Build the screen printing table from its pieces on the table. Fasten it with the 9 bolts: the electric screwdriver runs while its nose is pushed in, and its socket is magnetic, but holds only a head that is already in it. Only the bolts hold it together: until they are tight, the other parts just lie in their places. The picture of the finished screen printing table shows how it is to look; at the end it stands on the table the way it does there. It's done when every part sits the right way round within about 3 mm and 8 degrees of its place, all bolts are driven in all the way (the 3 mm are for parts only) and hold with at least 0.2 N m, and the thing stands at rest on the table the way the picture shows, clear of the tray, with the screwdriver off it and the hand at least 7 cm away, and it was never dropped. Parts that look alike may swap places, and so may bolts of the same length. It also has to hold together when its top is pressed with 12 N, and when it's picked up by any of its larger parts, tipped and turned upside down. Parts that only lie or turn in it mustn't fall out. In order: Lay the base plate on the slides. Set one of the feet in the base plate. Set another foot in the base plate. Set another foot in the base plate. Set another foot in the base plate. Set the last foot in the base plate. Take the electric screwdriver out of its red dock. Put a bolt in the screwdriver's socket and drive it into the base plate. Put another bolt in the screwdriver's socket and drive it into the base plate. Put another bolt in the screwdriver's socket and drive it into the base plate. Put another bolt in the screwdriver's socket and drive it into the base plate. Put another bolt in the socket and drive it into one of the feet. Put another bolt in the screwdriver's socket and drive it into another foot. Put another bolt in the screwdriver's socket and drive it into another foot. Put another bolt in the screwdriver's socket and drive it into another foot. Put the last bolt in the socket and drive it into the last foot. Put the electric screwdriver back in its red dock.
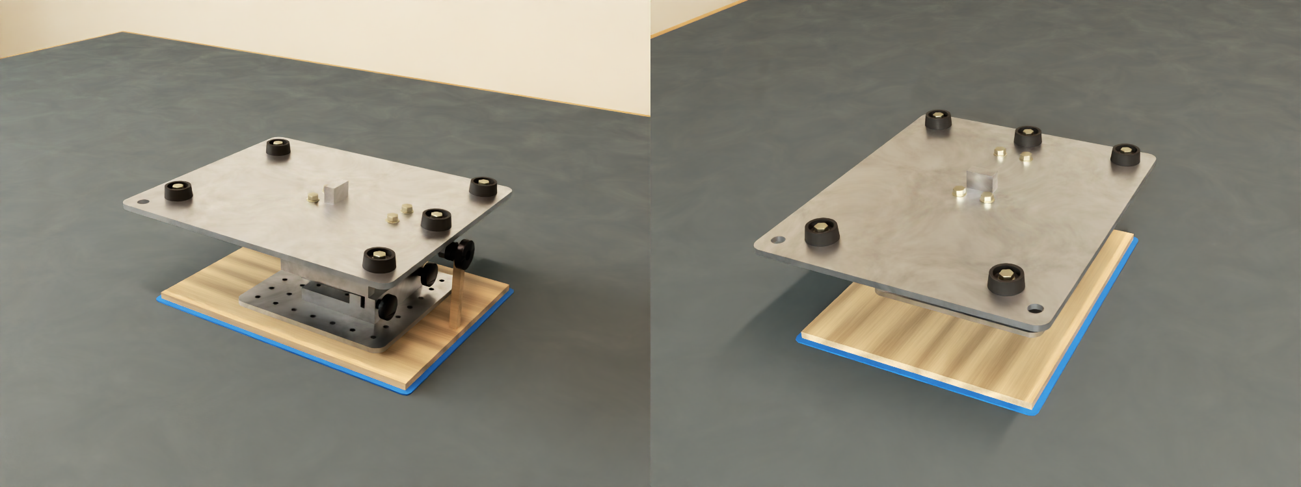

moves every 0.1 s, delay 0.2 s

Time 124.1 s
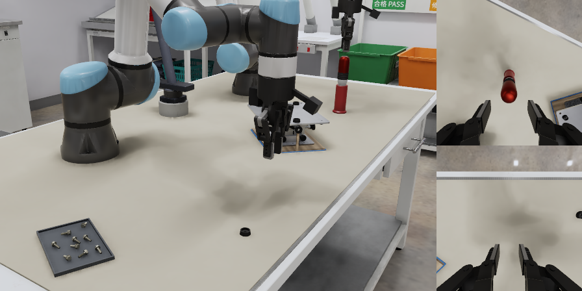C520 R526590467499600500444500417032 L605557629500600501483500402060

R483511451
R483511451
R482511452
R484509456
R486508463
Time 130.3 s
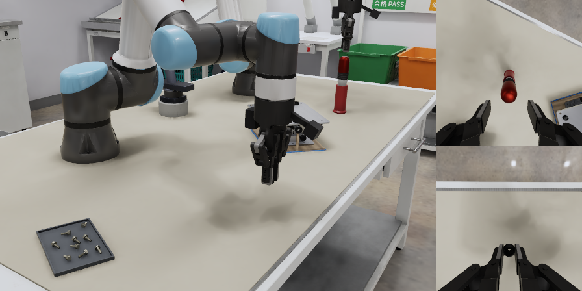C520 R528594459499600499444498417018 L605557629500600501483501402060

R523491545
R523491546
R523491545
R523492544
R524493544
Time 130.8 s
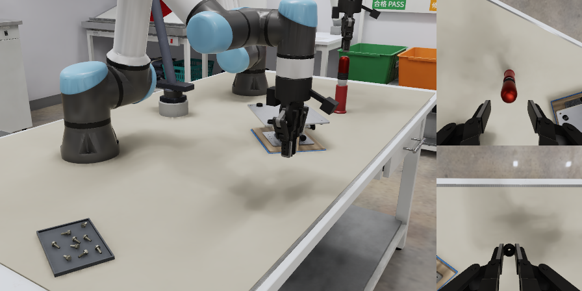C520 R540590484499600499444498417018 L605557629500600501483501402060

R524494545
R523493545
R522493545
R523495545
R523497546
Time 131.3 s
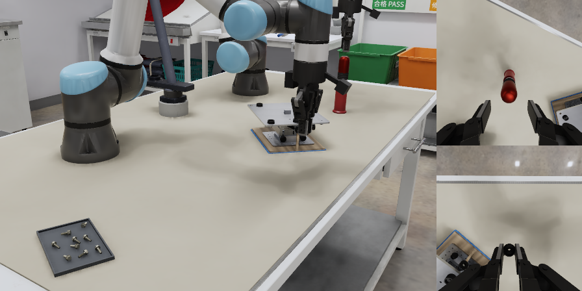C520 R553586508499600499444498417018 L605557629500600501483501402060

R522497545
R520497544
R517497539
R514497531
R510498522
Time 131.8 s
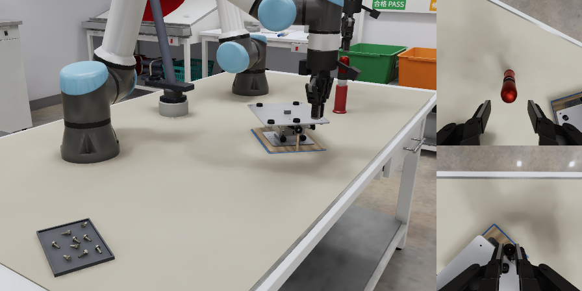C520 R565584532499600499444498417018 L605557629500600501483501402060

R507499513
R503500506
R501500502
hold
hold
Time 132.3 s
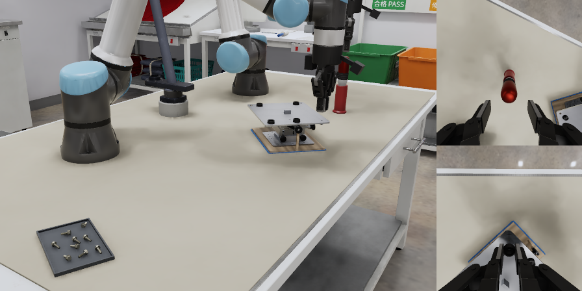C520 R569583541499600499444499417018 L605557629500600501483501402060

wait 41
R500501500
R501504500
R501506500
R500508500
R500510500
